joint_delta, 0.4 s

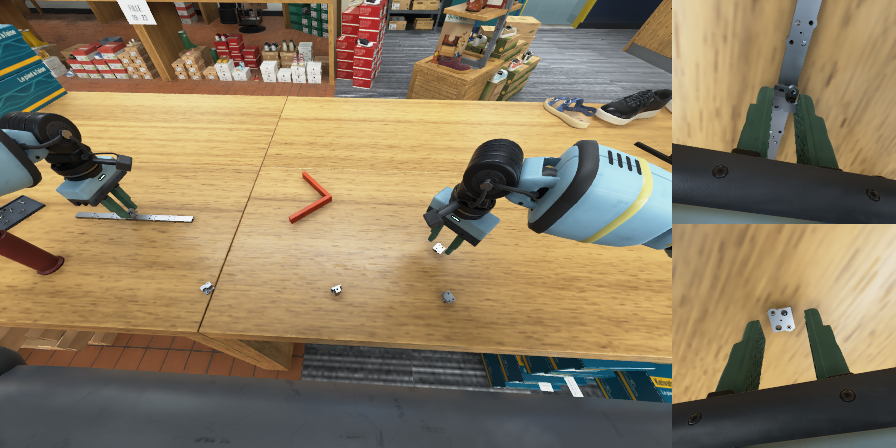R joints 111 47 -88 106 -99 87 -73, 502 -221 796, 0 0 -100, 74 67 0, 34. L joints 122 61 -104 64 -84 78 -88, 562 549 795, -1 0 -100, -100 0 1, 19. Torso joints 341. Base. Camera 210 4 1233, 60 3 -80, 5 -100 0

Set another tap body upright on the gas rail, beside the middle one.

L495505500508497489504481 B500500500
